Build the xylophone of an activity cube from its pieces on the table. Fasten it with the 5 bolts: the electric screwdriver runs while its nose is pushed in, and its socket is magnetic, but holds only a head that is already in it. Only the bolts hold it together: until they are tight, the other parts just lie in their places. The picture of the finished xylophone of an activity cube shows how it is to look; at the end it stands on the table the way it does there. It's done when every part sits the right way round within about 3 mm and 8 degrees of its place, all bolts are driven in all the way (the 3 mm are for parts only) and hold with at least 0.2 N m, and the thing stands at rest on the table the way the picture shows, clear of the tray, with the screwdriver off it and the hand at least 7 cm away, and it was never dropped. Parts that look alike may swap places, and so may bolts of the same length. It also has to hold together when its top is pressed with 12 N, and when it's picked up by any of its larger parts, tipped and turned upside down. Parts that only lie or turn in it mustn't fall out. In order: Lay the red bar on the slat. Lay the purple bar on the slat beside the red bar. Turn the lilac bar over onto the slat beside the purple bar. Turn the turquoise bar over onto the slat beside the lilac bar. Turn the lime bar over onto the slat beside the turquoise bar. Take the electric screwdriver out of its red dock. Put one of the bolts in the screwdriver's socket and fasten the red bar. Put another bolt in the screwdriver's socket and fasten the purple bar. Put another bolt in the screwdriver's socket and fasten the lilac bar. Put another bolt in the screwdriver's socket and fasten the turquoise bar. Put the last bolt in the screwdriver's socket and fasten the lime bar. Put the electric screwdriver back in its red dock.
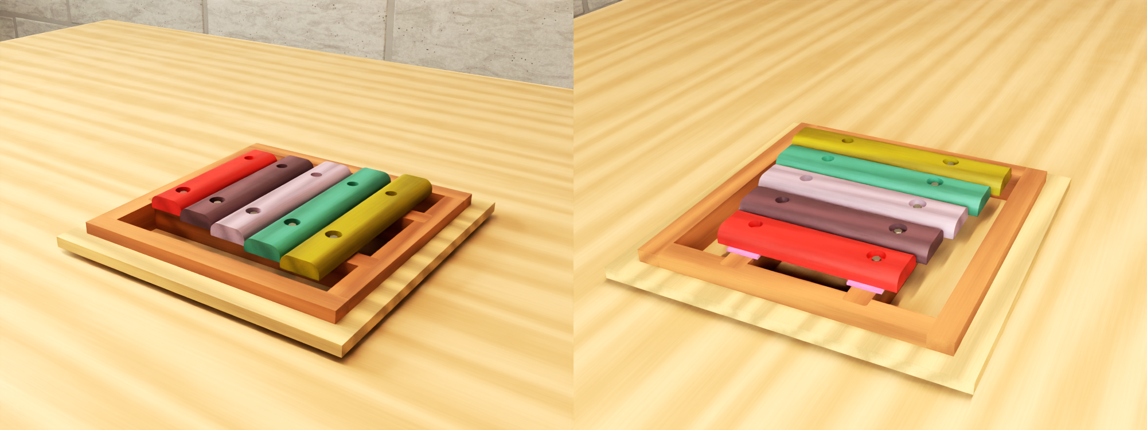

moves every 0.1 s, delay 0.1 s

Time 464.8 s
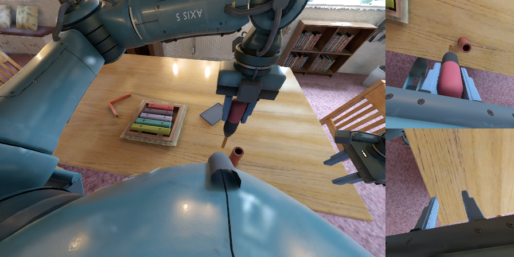C553 R602598281499600498518502598046e633534214 L527562305499600491598499480035e454521324

B500476499
B500480500
B500483500
B500487500
B500491500
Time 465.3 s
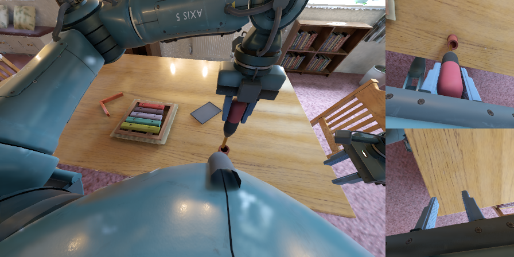C553 R602598281499600498518502598046e633534214 L527562305499600491598499480035e454521324

B500494500
hold
hold
hold
hold
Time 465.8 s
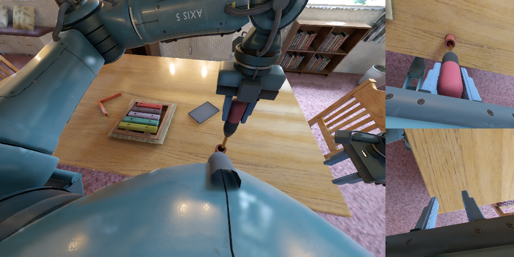C553 R602598281499600498518502598046e633534214 L527561305499600491598499480035e454521324

hold
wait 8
L500501500
L499507502
L498514503
L498521502
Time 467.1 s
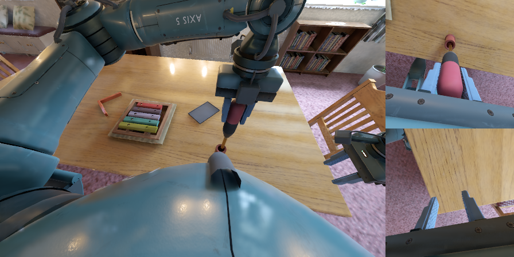C553 R602598281499600498518502598046e633534214 L527565306499600491598499480035e453523324

L499527501
L500529500
L500527500
L500524500
L500519499
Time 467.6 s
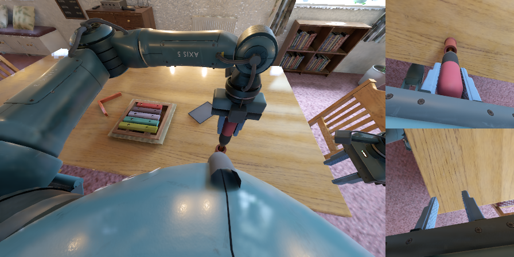C553 R602598281499600498518502598046e633534214 L527580306499600491598499480035e452531325

L500514499
L500510500
L500508501
L500505500
L500503500
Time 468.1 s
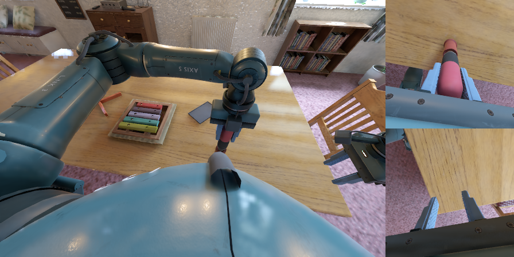C553 R602598281499600498518502598046e633534214 L527586306499600491598499480035e452534325

L500503500
hold
L500501501
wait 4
L500502501501499500527
hold
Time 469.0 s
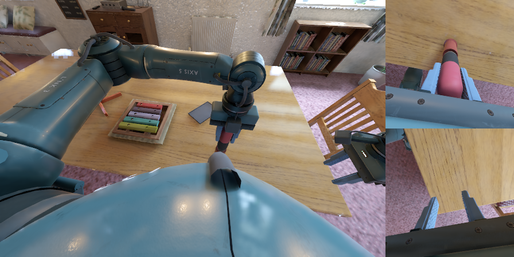C553 R602598281499600498518502598046e633534214 L527587306499600491598499480035e452535325

hold
hold
hold
hold
hold
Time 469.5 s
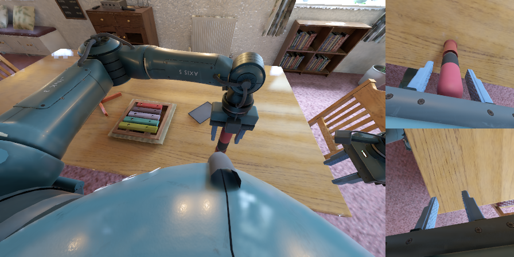C553 R602598281499600498518502598046e633534214 L527588306499600492598499480062e452535325

hold
L500499500
L499494500
L499488500
L500476500
L500464500
L500460500
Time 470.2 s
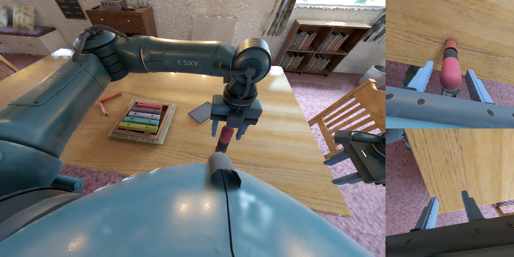C553 R602598281499600498518502598046e633534214 L527577306499600492598499480062e452530325

L501461500
L501469500
L500480500
L500489499
L500496500
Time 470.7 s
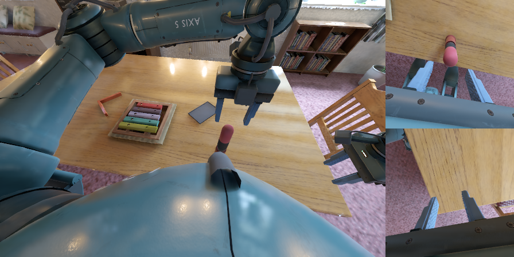C553 R602598281499600498518502598046e633534214 L527563306499600492598499480062e453522324

hold
hold
hold
hold
hold
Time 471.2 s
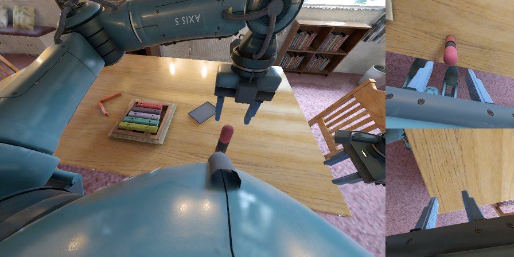C553 R602598281499600498518502598046e633534214 L527563306499600492598499480062e453522324

hold
hold
hold
hold
hold
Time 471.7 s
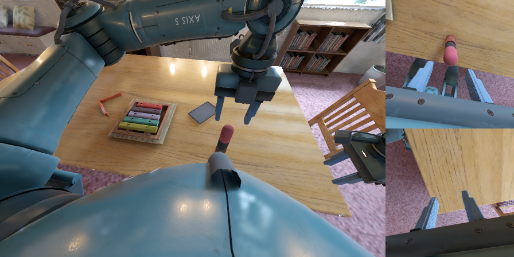C553 R602598281499600498518502598046e633534214 L527563306499600492598499480062e453522324

done
